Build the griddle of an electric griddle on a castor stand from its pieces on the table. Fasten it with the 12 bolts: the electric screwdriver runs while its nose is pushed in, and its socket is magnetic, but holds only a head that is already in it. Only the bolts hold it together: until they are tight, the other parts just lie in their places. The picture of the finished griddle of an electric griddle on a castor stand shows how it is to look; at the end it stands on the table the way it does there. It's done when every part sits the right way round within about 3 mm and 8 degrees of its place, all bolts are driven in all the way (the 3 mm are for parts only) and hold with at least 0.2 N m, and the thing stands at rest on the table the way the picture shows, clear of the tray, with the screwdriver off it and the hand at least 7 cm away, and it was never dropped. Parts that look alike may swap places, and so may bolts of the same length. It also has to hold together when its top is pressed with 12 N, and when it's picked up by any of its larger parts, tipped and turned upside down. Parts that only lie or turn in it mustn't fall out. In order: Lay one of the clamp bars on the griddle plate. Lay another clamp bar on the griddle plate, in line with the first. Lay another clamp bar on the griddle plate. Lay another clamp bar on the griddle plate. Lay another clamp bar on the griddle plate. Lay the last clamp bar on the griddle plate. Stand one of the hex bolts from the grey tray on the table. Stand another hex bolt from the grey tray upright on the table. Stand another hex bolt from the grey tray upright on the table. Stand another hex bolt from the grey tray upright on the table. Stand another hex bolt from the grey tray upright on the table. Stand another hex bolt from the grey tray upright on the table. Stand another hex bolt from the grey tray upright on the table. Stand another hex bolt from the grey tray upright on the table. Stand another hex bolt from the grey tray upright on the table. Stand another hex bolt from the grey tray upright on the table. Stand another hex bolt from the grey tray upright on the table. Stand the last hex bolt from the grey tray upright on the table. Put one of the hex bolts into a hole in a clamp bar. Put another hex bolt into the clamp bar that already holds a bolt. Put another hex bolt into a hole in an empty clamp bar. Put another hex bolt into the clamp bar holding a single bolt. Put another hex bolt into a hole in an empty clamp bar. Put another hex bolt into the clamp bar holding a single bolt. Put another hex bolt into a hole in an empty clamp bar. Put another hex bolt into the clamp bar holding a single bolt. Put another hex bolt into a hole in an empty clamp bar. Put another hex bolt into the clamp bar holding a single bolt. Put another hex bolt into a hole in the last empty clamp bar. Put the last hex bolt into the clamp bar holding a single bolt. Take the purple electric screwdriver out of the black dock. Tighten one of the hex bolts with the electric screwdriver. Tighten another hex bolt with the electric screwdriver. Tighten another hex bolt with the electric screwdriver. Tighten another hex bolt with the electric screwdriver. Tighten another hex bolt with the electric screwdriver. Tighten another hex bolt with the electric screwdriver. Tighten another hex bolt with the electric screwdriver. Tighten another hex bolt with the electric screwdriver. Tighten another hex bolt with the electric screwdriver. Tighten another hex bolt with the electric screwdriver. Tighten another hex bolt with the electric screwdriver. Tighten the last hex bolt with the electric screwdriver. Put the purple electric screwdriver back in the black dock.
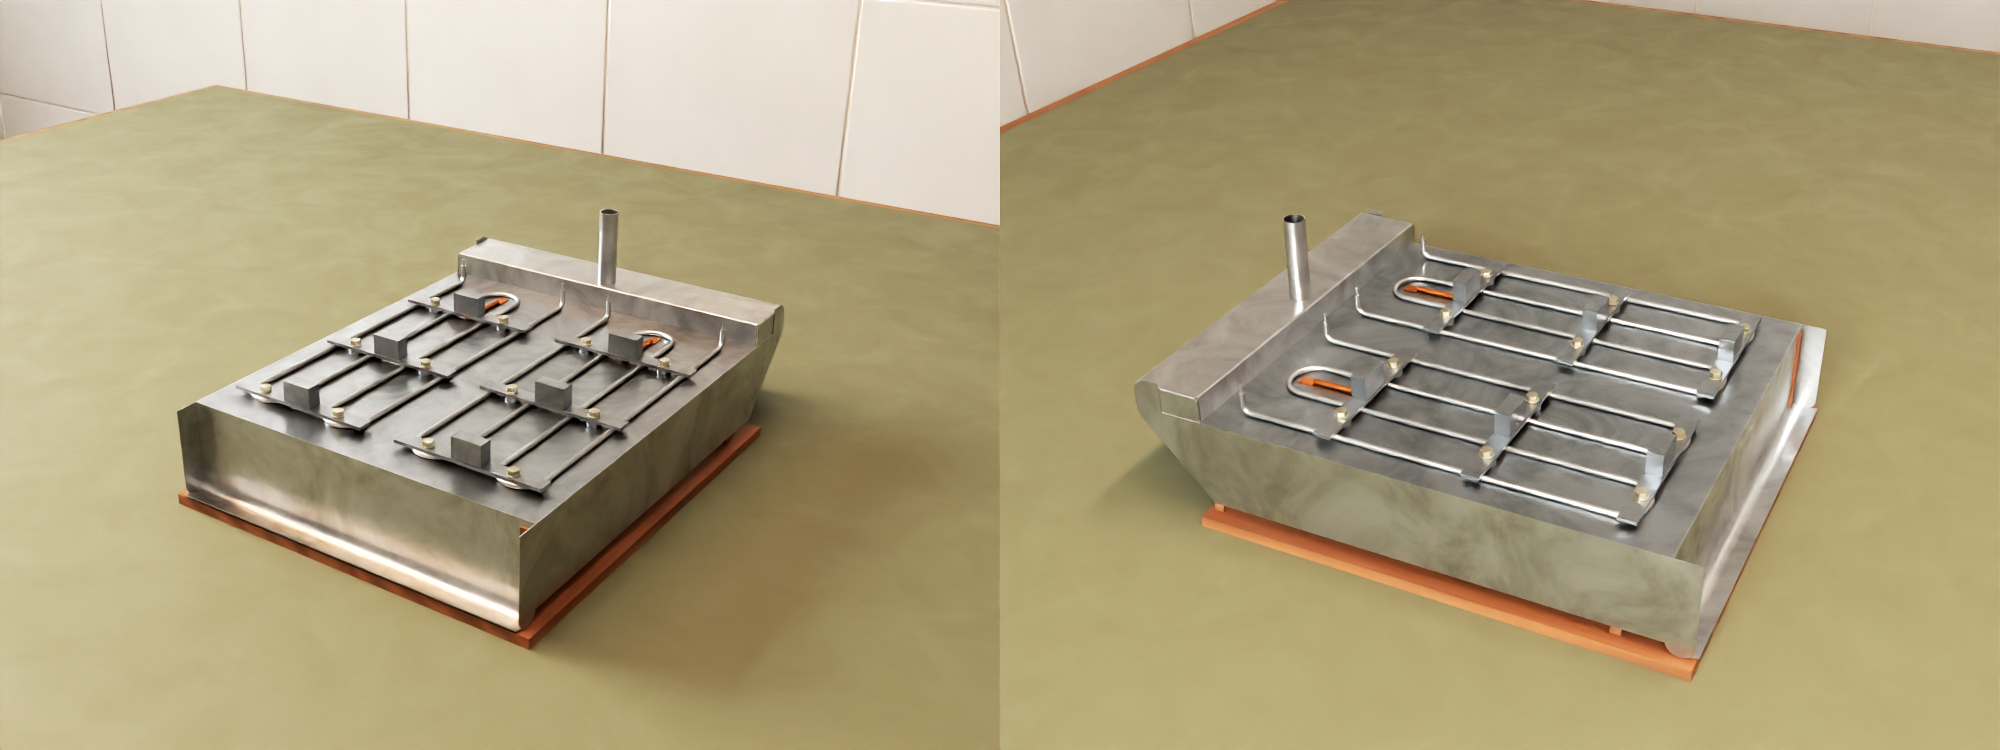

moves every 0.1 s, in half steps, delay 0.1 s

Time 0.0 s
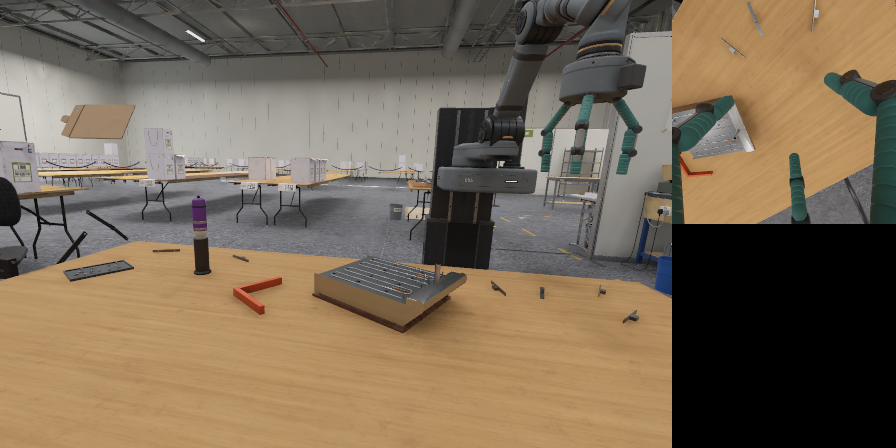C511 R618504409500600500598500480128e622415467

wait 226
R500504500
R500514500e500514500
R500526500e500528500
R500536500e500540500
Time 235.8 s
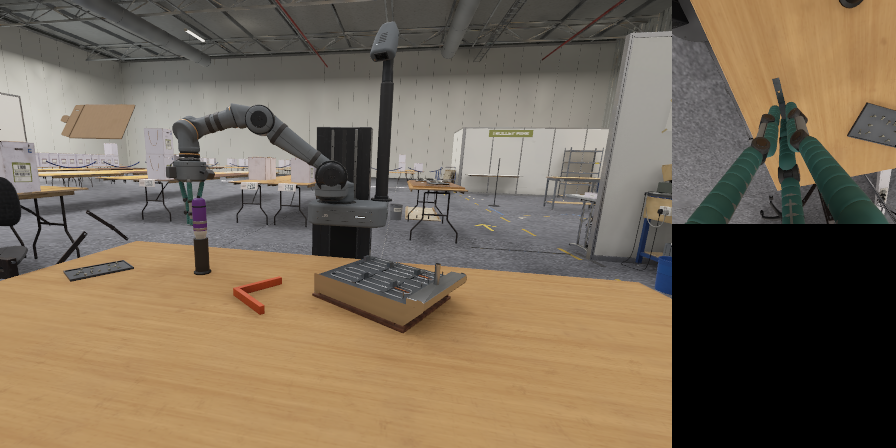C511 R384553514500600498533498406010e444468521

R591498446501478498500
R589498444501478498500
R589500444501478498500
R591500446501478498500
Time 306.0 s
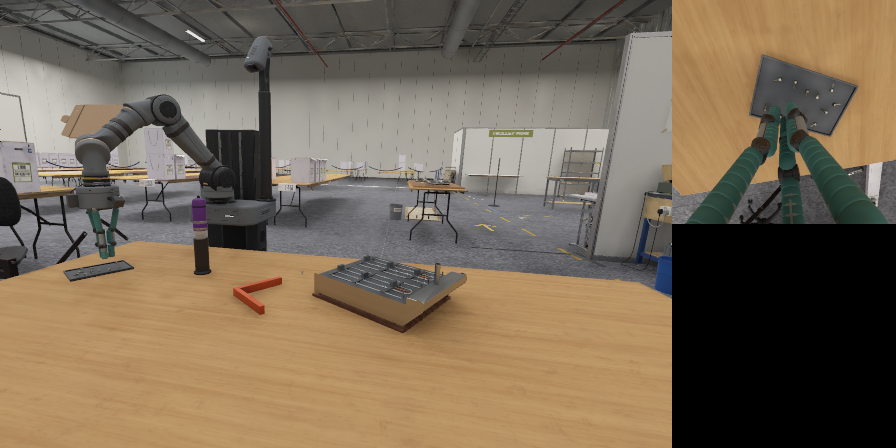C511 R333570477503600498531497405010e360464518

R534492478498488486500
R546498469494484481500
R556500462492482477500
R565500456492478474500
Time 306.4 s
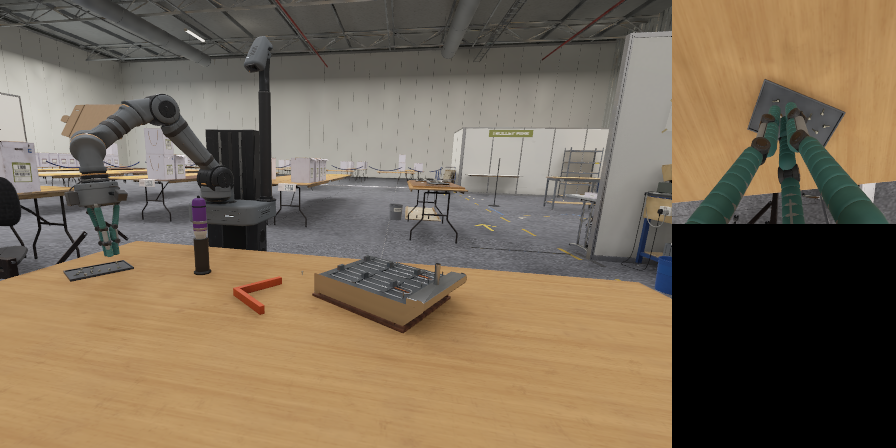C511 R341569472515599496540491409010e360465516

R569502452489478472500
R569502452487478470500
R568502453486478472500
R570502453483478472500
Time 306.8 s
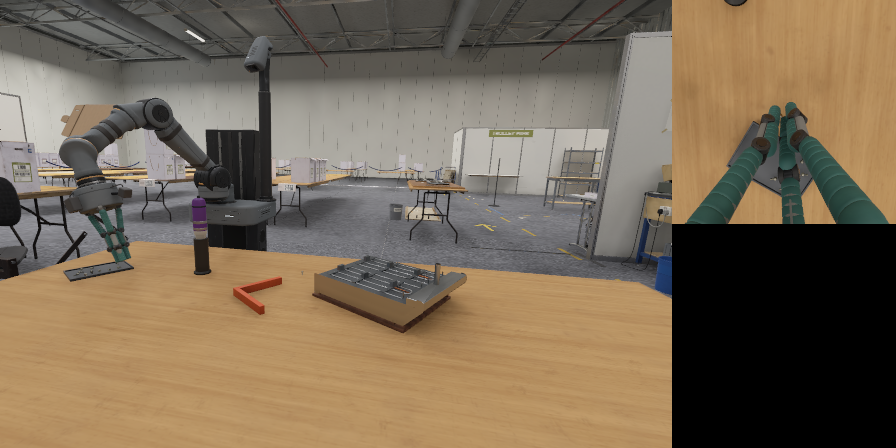C511 R357569460538592493552473419010e356470508

R572500451483478472500e496532472
R570500453480480473500
R570502453480482473500
R568502453480482473500
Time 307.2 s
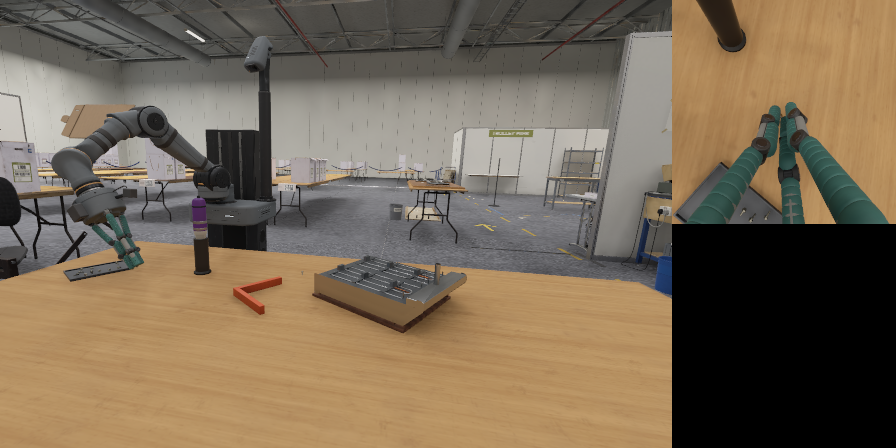C511 R373569450557582489557452433010e355478502

R566502452478482473500
R569502452478484473500
R569502454476484475500
R569502454476486475500
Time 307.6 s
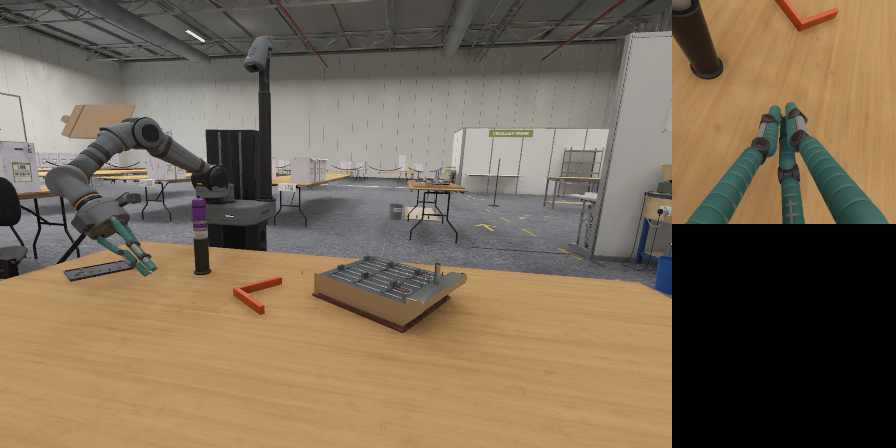C511 R386570441571569486554434448010e355485496

R570504453475486474500
R570504453475488474500
R569504452474490475500
R570502453474490475500
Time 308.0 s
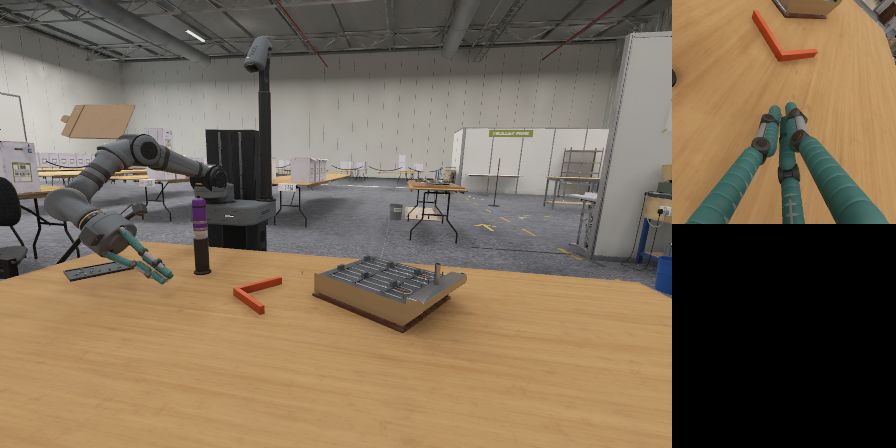C511 R403570429586549484543415470010e357500487

R568502453474492475500
R560502457475494476500
R549504464479496482500
R538506473484498488500
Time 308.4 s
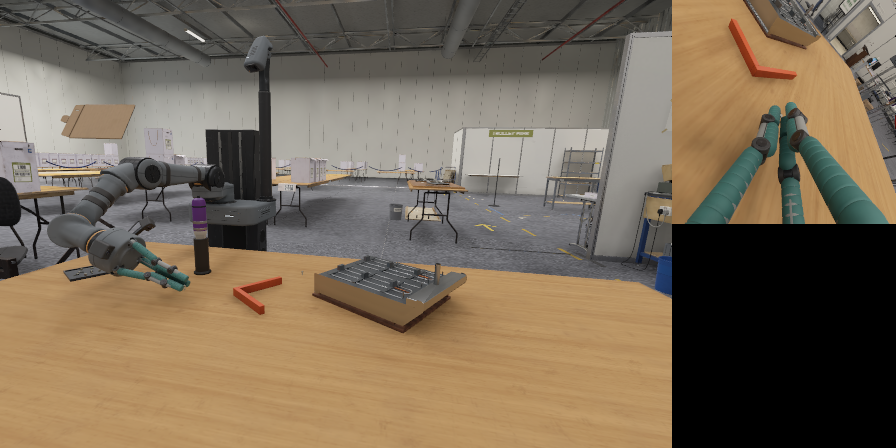C511 R417570420593531483530405488010e360517482

R526510482489500492500
R512520491
R504524495498502496500
R501522498
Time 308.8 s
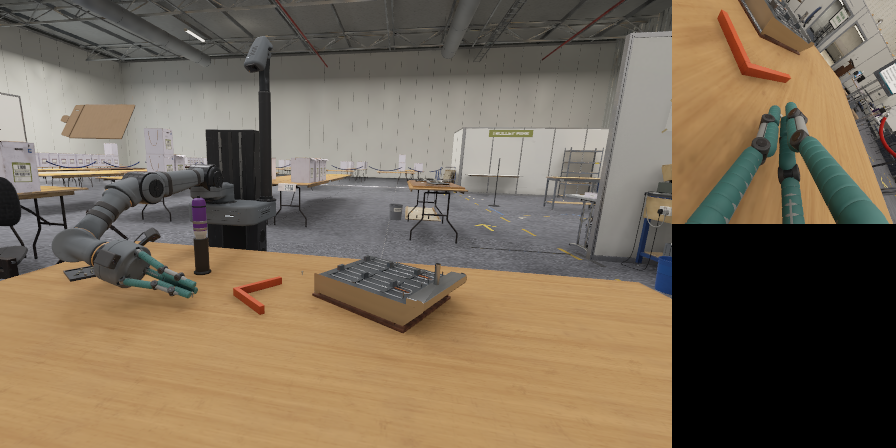C511 R420574418595526482525403494010e362525481

R498516499
R498510499
R500508500
hold
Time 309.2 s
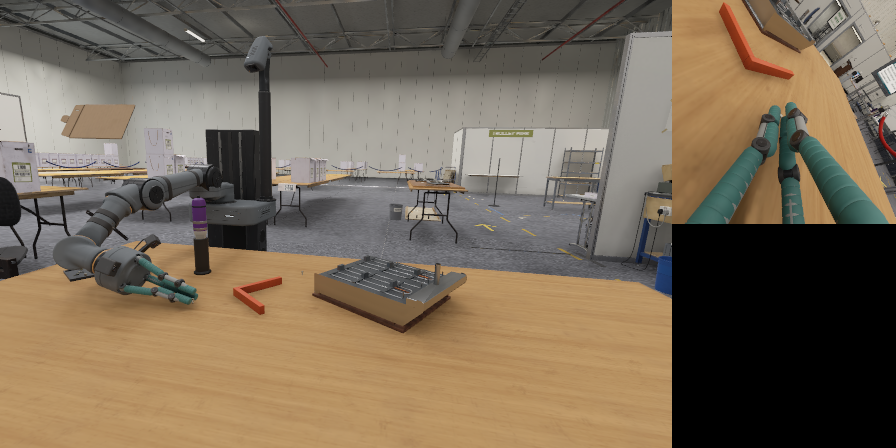C511 R420577418595526482525403494010e361528481

hold
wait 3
R500502500
R500504500
hold
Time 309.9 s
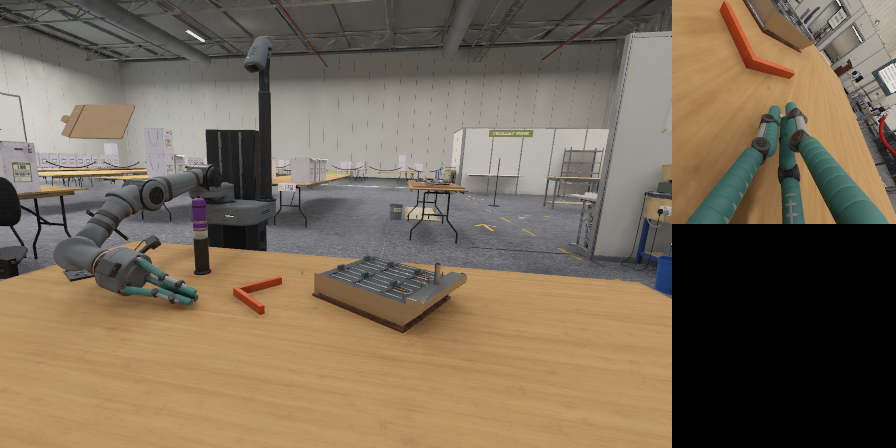C511 R420577418595526482525403493009e361529482

R498502499
R498502499
R500504500
R500504500
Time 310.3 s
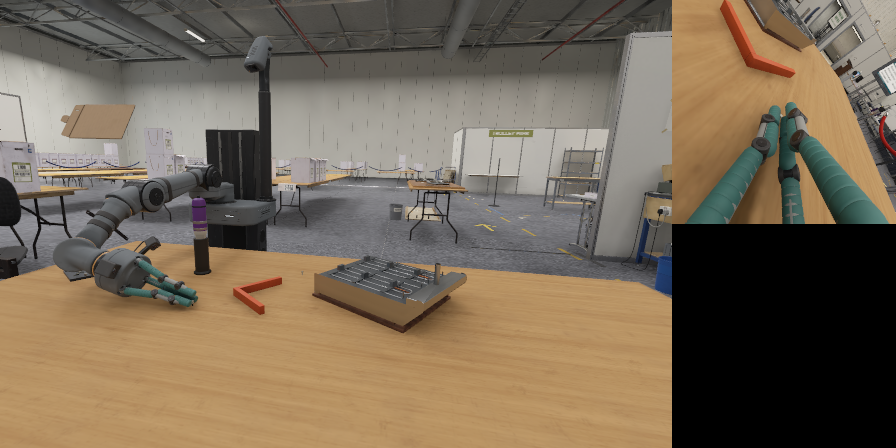C511 R420578418595526482525403493009e361529482

R500504500
hold
R500502500
R500502500
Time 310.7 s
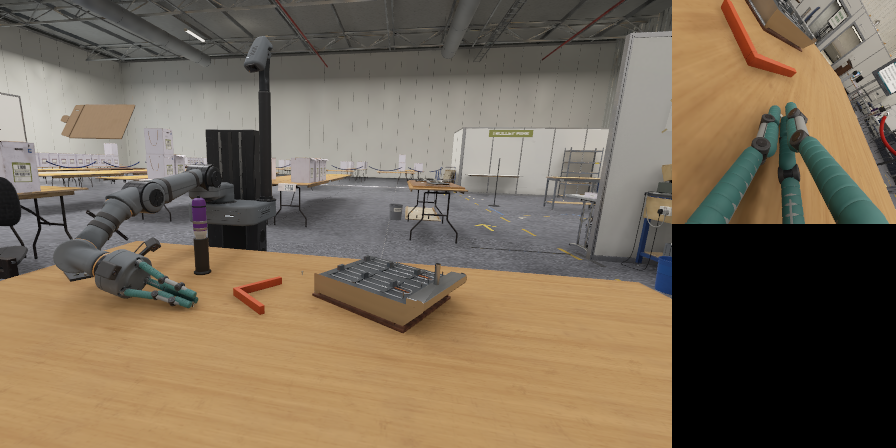C511 R420578418595526482525403493009e361530482

R500502500
R500500500
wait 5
R500500500500500500504
hold
hold
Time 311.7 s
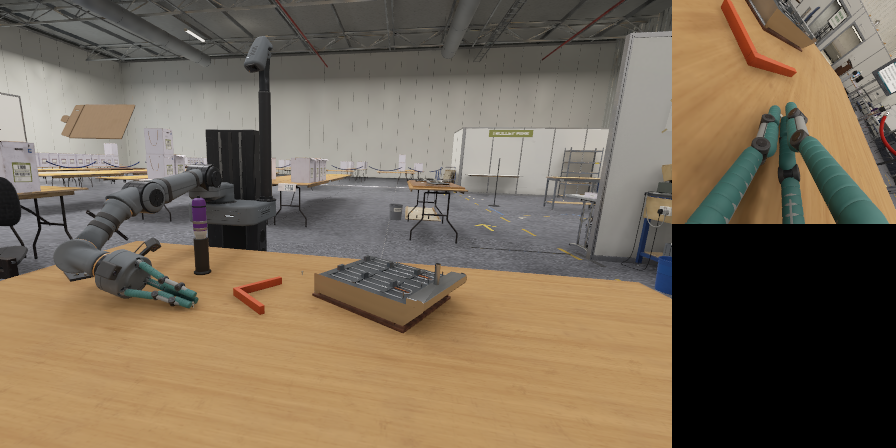C511 R420578418595526481525403493014e361530482

hold
hold
R494500501
R490498503
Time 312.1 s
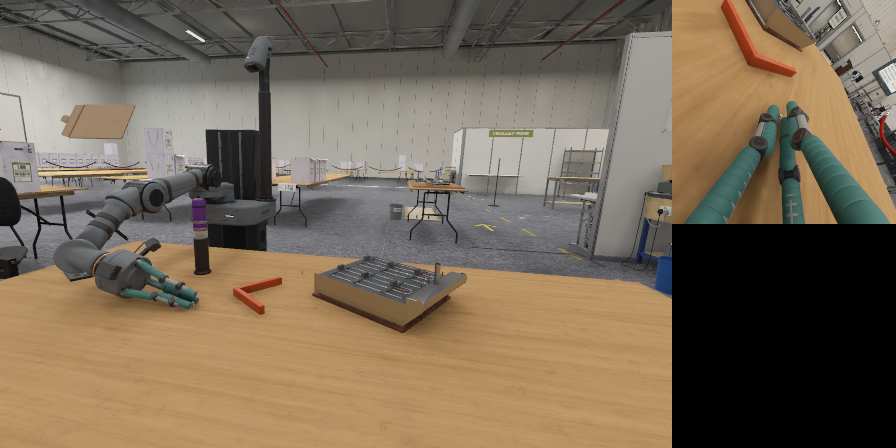C511 R420578418595526481525403493014e361530482

R486494502
R486488502500500500520
R486482502
R490480503
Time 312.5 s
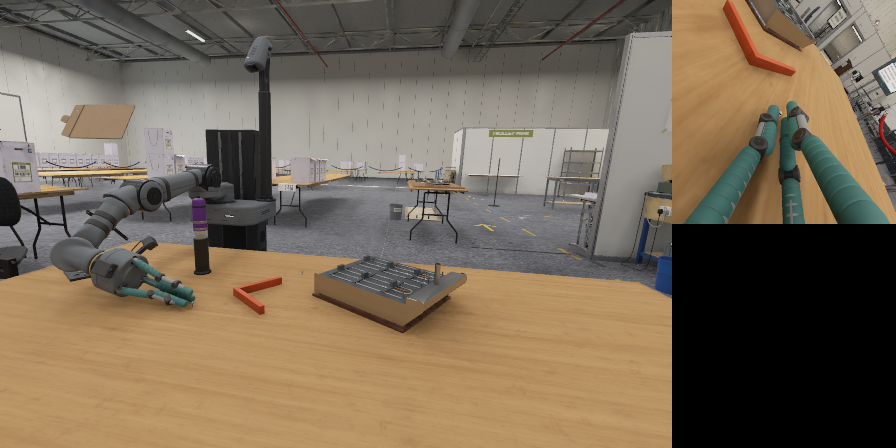C511 R417576418595526481525403493018e359527482

R493486502
R496490502
hold
R500498500
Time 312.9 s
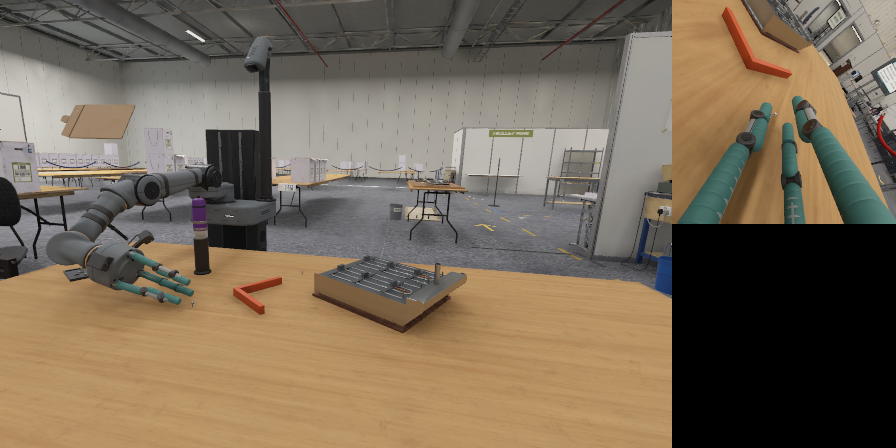C511 R415574419595526481525403494034e358524482

hold
hold
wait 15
R500498500
R500492500
